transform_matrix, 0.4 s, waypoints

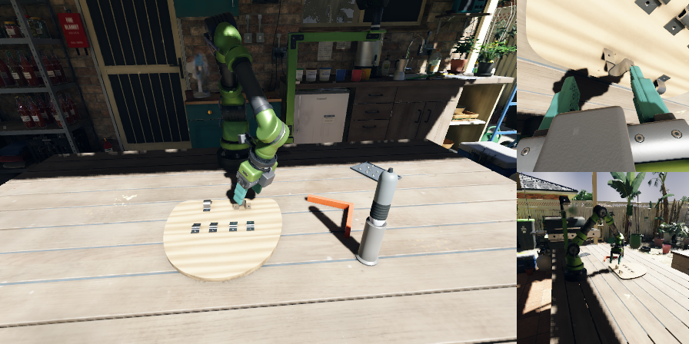R 336 33 54, -29 -28 -91, 68 -73 0, 63. Camera 906 29 422, -88 5 -47, 7 100 -2
matrix: 0.673 0.679 -0.293 0.336 0.620 -0.734 -0.278 0.033 -0.404 0.005 -0.915 0.054; gripper: 0.063

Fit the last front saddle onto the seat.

matrix: 0.935 0.353 -0.029 0.334 0.353 -0.935 -0.018 0.028 -0.034 0.006 -0.999 0.054
